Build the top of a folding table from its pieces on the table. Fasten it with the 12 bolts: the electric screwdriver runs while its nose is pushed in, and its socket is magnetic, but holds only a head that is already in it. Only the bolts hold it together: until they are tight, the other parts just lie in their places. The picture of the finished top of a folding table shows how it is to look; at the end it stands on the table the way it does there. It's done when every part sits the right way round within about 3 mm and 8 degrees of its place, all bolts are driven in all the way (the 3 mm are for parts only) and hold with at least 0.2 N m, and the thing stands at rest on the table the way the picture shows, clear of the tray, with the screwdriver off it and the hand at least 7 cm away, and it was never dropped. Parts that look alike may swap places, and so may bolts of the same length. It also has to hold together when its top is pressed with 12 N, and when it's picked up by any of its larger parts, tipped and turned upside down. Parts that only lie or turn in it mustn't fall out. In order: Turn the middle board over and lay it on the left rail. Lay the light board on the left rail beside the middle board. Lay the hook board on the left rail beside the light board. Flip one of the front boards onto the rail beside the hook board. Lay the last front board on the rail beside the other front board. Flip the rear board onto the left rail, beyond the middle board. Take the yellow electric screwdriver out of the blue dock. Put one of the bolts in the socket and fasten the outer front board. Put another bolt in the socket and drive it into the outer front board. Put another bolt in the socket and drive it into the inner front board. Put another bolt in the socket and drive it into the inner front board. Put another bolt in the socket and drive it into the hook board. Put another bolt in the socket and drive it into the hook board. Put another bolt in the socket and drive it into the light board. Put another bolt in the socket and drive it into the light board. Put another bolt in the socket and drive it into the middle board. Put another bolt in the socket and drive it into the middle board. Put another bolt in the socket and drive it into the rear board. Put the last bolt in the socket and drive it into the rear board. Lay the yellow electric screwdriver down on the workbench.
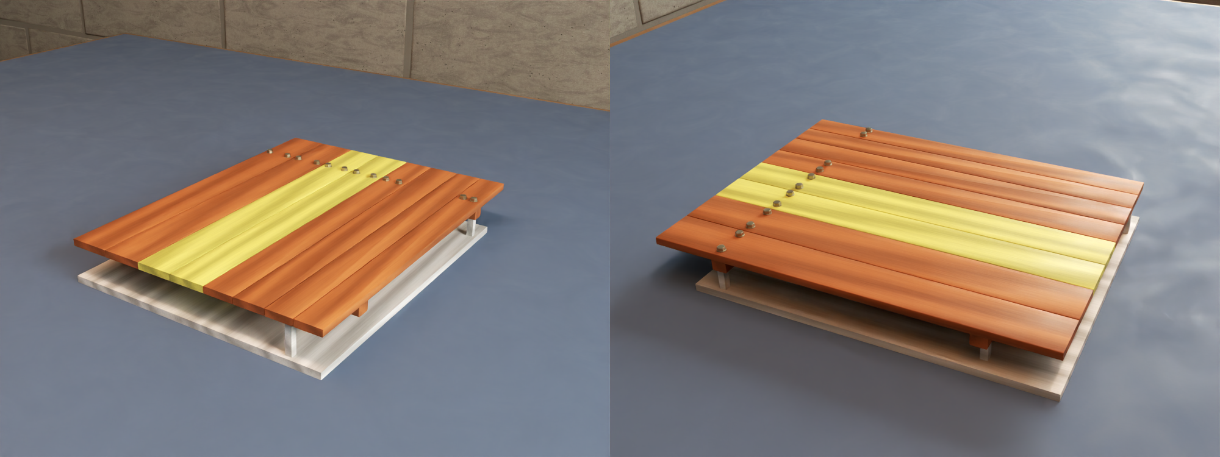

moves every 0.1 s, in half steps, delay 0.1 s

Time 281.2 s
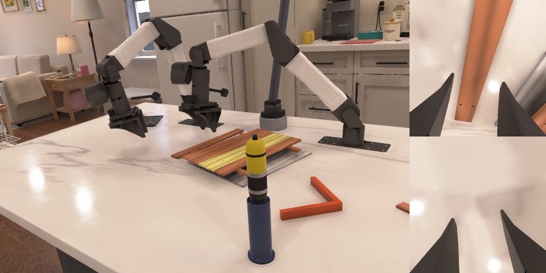C519 R441588545525597499498500400049 L499587527497599484567491426051

L501542501
L500542500500500497500
L500538503
L501530504
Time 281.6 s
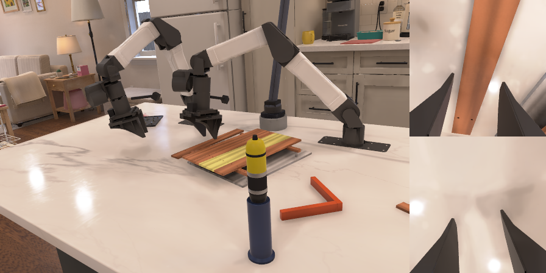C519 R441588545525597499498500400049 L499594527497599484567490427051

L503522500
hold
hold
hold
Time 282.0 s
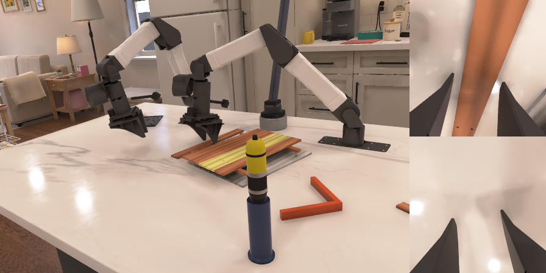C519 R441588545525597499498500400049 L499597527497599484567490426051

hold
hold
hold
hold
hold
hold
hold
hold
hold
L503508500
L503506497500500500500
L503504500
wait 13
L501496499
hold
hold
hold
hold
hold
hold
hold
hold
hold
hold
L501496499500500500495
hold
